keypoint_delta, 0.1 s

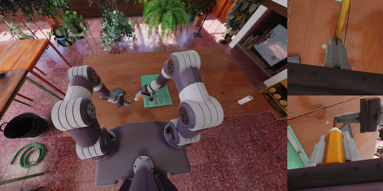R -33 650 361, -64 77 -6, -76 -64 -9, 33. L -136 755 349, 56 82 7, 12 0 -99, 1. Base. Camera 1595, 0 87 50, 100 0 0

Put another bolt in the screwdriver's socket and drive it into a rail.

R500500500475478496524520502 L501501500501500486498500514 B500500500
